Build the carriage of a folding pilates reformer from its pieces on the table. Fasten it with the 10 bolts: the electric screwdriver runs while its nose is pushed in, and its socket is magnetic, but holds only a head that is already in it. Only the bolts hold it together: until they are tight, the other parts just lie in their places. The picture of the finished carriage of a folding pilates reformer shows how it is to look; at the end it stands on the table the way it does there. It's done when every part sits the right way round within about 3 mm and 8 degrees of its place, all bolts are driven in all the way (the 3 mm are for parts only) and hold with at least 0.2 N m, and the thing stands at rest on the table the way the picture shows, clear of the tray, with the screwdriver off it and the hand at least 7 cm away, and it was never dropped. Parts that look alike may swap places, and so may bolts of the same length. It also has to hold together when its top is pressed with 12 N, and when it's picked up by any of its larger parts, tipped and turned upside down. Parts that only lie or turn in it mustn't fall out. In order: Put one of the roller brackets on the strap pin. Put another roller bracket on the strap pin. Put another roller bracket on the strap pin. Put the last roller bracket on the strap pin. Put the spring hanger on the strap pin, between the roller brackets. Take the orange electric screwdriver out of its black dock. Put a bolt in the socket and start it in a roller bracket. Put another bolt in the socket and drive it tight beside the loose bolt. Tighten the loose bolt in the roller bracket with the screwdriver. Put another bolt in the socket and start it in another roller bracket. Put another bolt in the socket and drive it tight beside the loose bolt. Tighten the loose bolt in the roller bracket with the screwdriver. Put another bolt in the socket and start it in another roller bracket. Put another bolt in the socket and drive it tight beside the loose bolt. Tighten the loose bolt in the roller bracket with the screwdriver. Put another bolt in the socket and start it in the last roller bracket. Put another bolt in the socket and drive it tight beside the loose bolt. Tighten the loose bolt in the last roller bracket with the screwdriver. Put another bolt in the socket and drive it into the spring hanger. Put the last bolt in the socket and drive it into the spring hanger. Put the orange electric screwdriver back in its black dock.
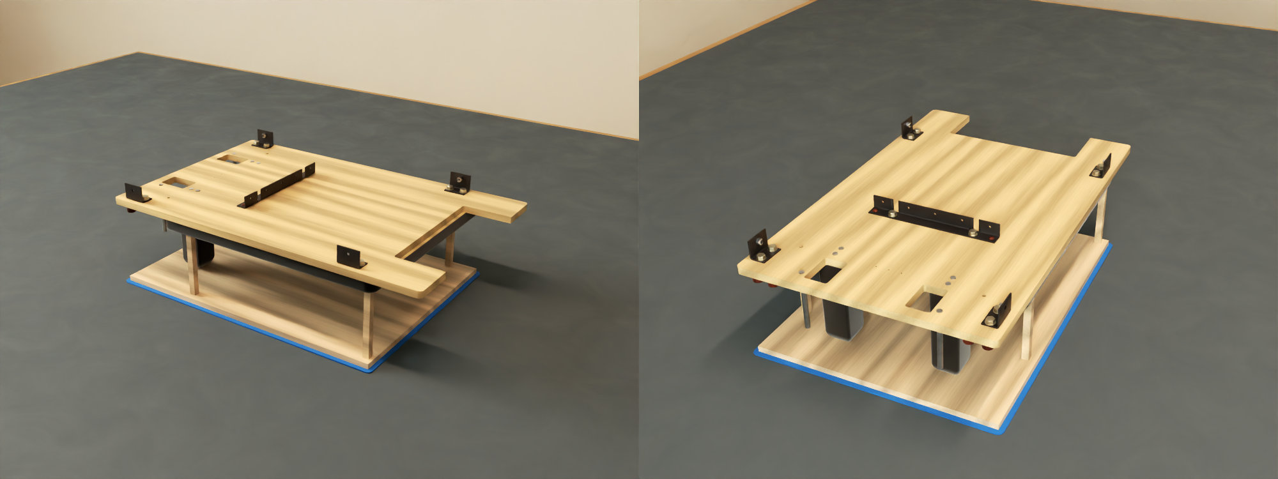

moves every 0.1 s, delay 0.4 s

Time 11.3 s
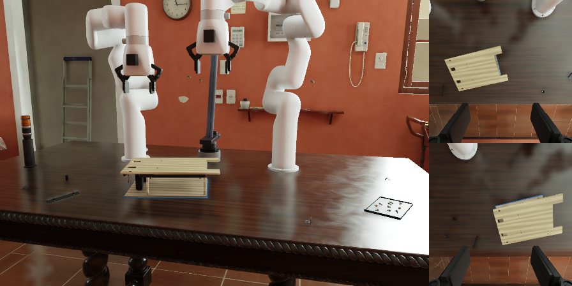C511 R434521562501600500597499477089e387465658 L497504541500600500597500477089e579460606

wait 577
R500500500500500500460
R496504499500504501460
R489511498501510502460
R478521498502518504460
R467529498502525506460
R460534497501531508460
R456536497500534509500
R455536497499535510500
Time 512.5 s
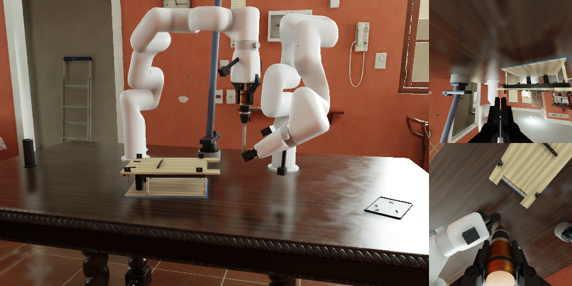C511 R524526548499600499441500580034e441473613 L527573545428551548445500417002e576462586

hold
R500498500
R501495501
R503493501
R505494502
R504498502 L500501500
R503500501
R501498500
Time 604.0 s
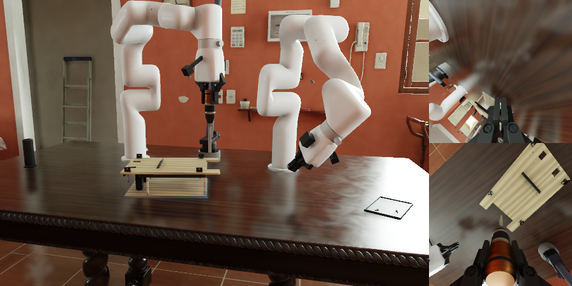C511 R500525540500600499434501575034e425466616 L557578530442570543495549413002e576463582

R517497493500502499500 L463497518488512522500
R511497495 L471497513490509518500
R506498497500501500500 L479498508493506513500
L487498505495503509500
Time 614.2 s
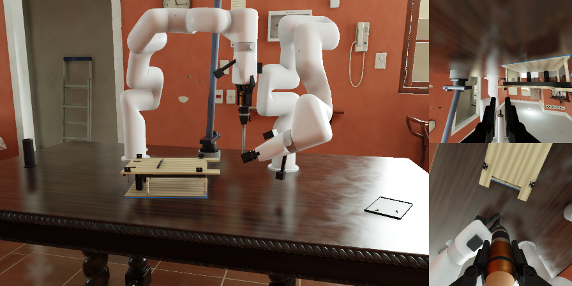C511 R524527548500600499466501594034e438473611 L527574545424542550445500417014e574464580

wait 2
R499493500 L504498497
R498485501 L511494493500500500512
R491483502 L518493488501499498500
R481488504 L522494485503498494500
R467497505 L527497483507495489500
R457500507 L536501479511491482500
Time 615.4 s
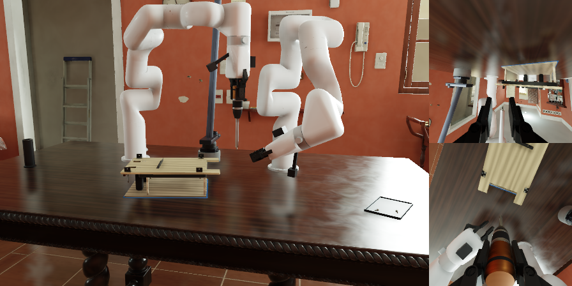C511 R514522550500600499466501594034e430466619 L538572537427548549450512414026e576464579

R445502507 L551507475514478471500
R447502507 L551506474512477471500
R446501508 L553507473511475471500
R445500509 L551507474509475472500
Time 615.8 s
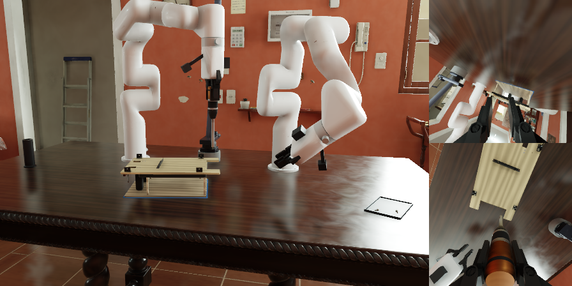C511 R492523554500600499466501594034e418460636 L558574526438565544484545412026e578465579

R444499510 L549508474508474474500e506505491
R446500510 L549507473506472474500
R449500509 L551507472504471474500
R453501506 L549505472502471475500
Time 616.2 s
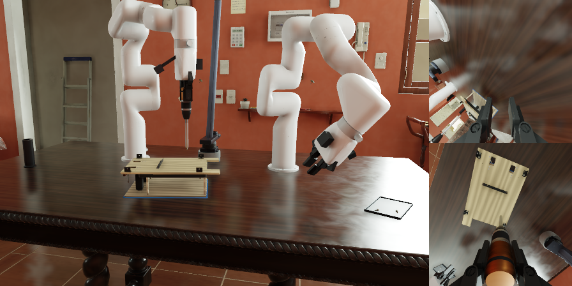C511 R469524558500600499466501594034e411460651 L580577515454581537535555424026e579466575

R456501505 L550505472501470476500
R460502506 L550504472499469477500
R469506505 L545505475498472480500
R478511502 L540507477497475482500
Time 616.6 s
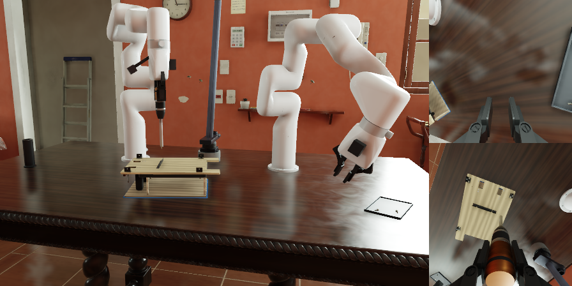C511 R447525562500600499466501594034e407462663 L600579503473592529579539452026e581469570

R487514501 L529513482497482487500
R495512500 L518520488498489492500
R500507500 L510521496499495496500
L504516499
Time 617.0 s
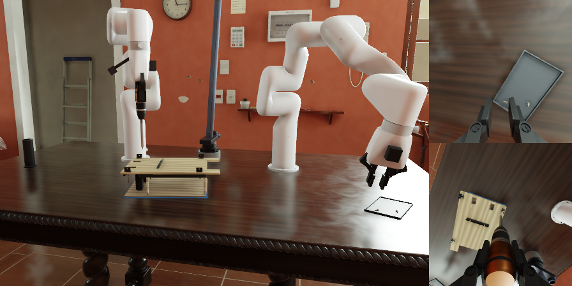C511 R432527564500600499466501594034e406464669 L620581493491597521599511491026e582473564

L500509500499500499500
hold
L499501500
hold
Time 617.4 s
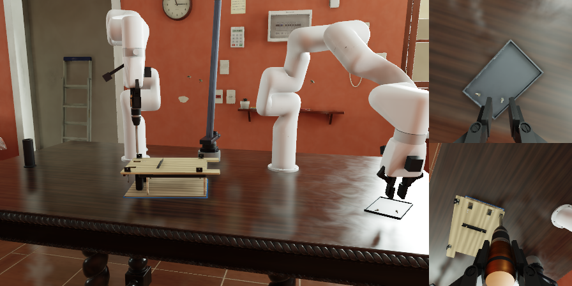C511 R430531565500600499467501594034e406464669 L628588489498598518600501505026e582477559

hold
hold
hold
hold
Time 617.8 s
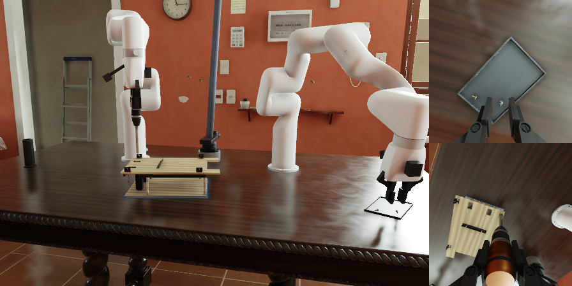C511 R430531565500600499467501594034e406464669 L627590489499599517600500505026e582477559

hold
hold
hold
hold
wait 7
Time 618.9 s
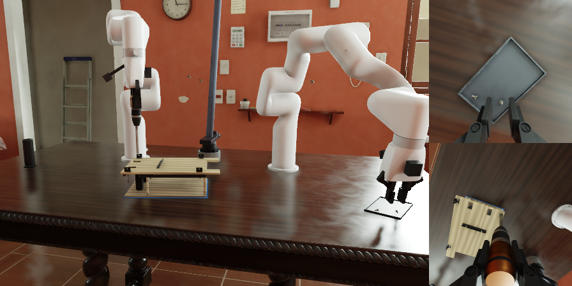C511 R430531565500600499467501594034e406464669 L627590489499599517600500505026e582477559

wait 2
R499499500
R498500500
R498502499
R498505499
R499504500
R500502500
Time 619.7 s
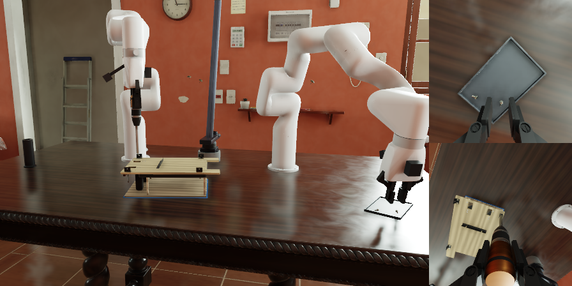C511 R430531565500600499466501594034e406464669 L627590489499599517600500505026e582477559

hold
R500499500
hold
hold
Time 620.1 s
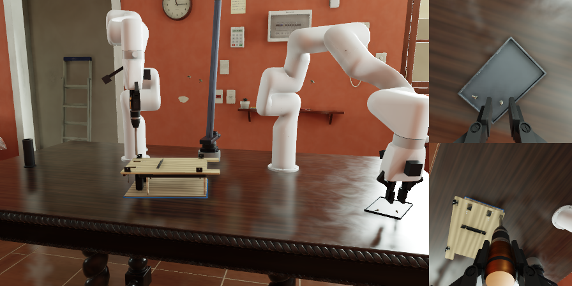C511 R429533565500600499467501594034e406464669 L627590489499599517600500505026e582477559

R500500500
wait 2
R500500500
R500501500
hold
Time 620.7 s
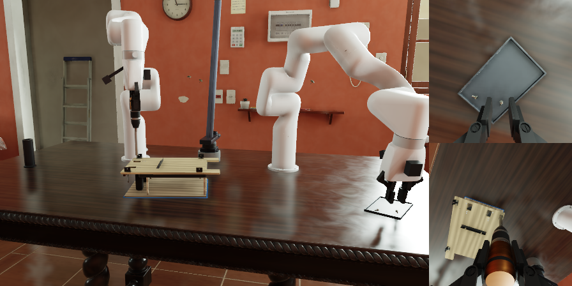C511 R429533564500600499467501594034e406464669 L627590489499599517600500505026e582477559

R500501500
hold
R500501500
hold
hold
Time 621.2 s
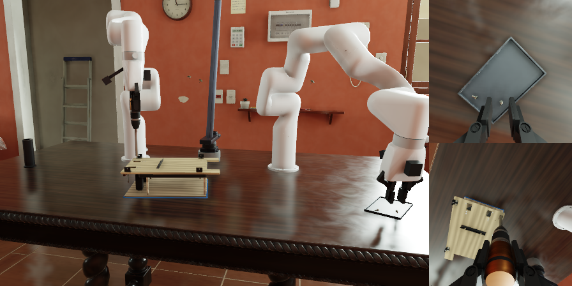C511 R429534564500600499467501594034e406464669 L627590489499599517600500505026e582477559

hold
hold
hold
R500500500
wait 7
R501499500
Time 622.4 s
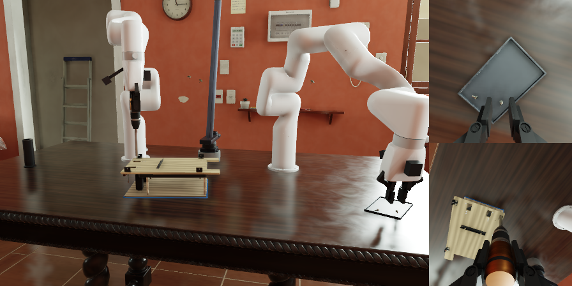C511 R429534564500600499467501594034e406464669 L627590489499599517600500505026e582477559

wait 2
R500499500
hold
R500500500
hold
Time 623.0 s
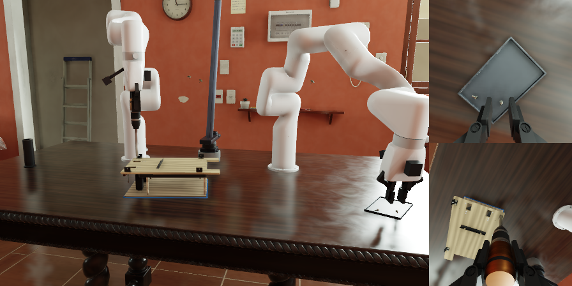C511 R430534564500600499467501594034e406464669 L627590489499599517600500505026e582477559

R500501500
R500500500
hold
hold
hold
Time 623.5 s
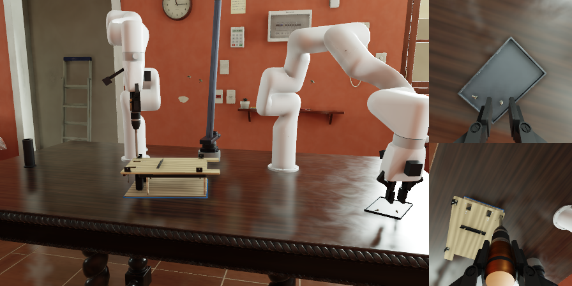C511 R430534564500600499467501594034e406464669 L627590489499599517600500505026e582477559

Re523501505
hold
R501500500
hold
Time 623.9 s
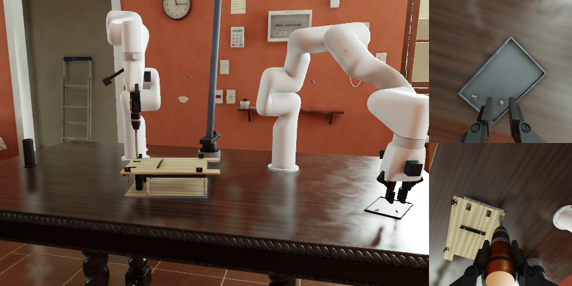C511 R430535565500600499467501594034e406464669 L627590489499599517600500505026e582477559

R500500500
R500500500
R500501500
R500501500
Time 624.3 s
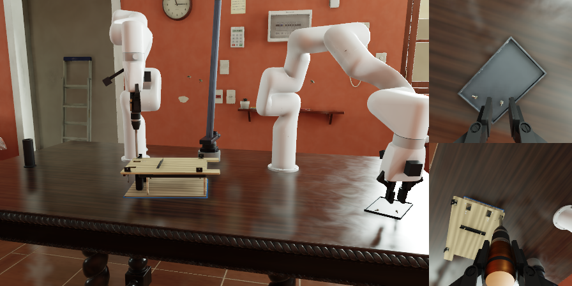C511 R430535565500600499466501594034e412464670 L627590489499599517600500505026e582477559

hold
hold
hold
hold
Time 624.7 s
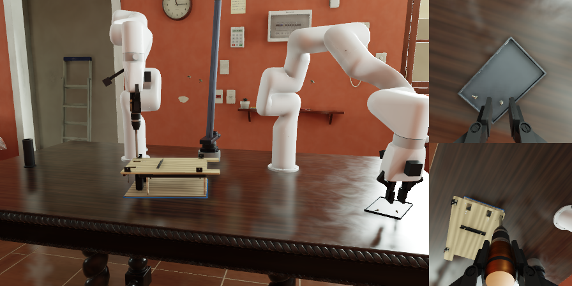C511 R430535564500600499467501594034e412464670 L627590489499599517600500505026e582477559

Re505501501
hold
hold
R500500500
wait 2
R501500501
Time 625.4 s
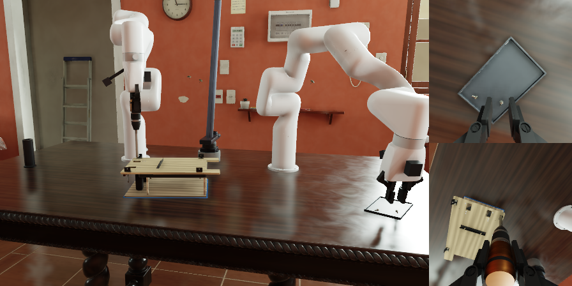C511 R430535564500600499466501594034e413464670 L627590489499599517600500505026e582477559

R500499502
hold
R499500500
R499500500
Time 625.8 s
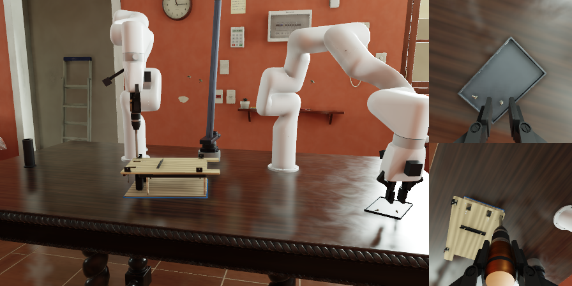C511 R430535565500600499467501594034e413464670 L627590489499599517600500505026e582477559

R498500499
hold
R499499498
R500500498
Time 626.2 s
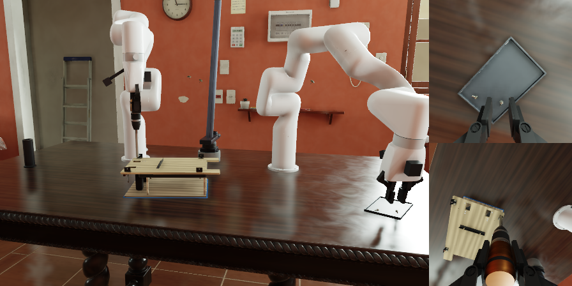C511 R429535565500600499466501594034e413464671 L627590489499599517600500505026e582477559

R501500498
hold
R502499500
hold
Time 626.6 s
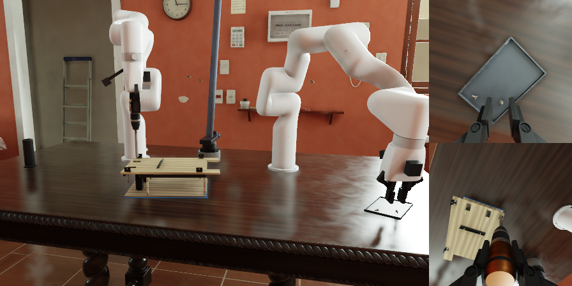C511 R429535564501600499467501594034e413464670 L627590489499599517600500505026e582477559

R501500501
R500500501
hold
hold
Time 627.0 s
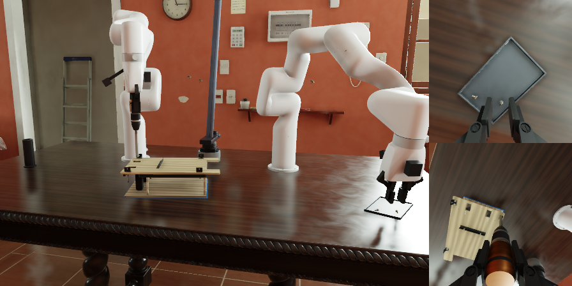C511 R430535564500600499466500594034e413464670 L627590489499599517600500505026e582477559

R499501500
hold
hold
R500500500
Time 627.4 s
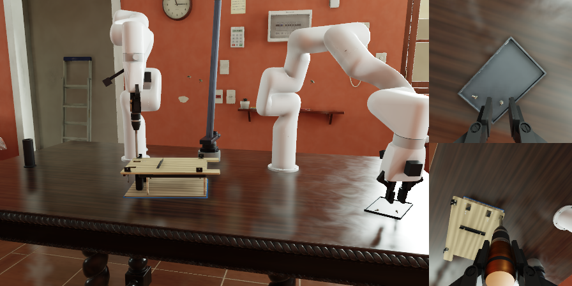C511 R430535565500600499467501594034e413464670 L627590489499599517600500505026e582477559

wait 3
Re514502503
R500501500
R501502500
R500503500
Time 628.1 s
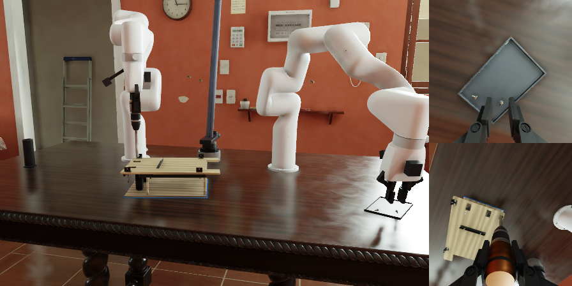C511 R429535565500600499467501594034e413464670 L627590489499599517600500505026e582477559

R499504500
R499504500
R500504500
R500504500
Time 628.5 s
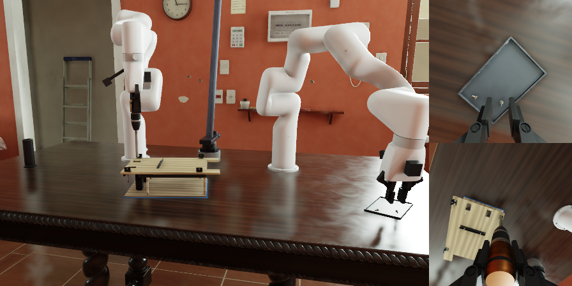C511 R430535565500600499467501594034e417465671 L627590489499599517600500505026e582477559

hold
R499504501
hold
R500504500
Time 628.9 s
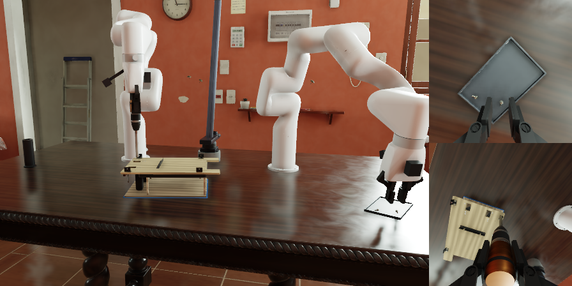C511 R430536565500600499467501594034e417465670 L627590489499599517600500505026e582477559

R500504500
R500505500
hold
hold
